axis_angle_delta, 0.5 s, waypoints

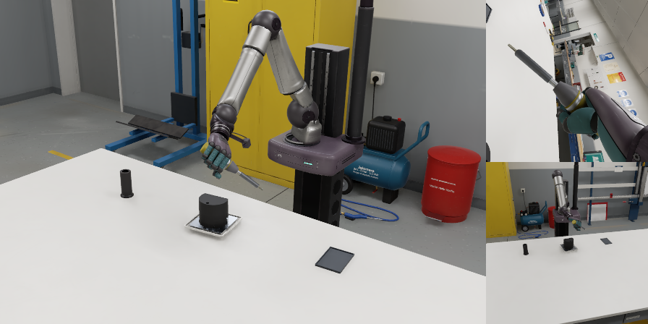R 607 11 225, 69 -8 -72, 43 85 32, 0, tips 36 61 104, 20 34 73, 6 35 74, -9 28 69, -20 27 69. Base. Camera 1727 956 880, -74 -55 -38, -60 80 1

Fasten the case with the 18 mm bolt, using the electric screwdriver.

position: -1.2 -3.7 2.5; rotation: -0.59 -0.66 0.46 24.6; thumb: -0.2 1.1 -0.7; index: 0.1 1.0 -1.9; middle: 0.0 0.8 -2.4; ring: -0.2 1.1 -2.0; little: -0.2 1.3 -2.2
base: 0.0 0.0 0.0
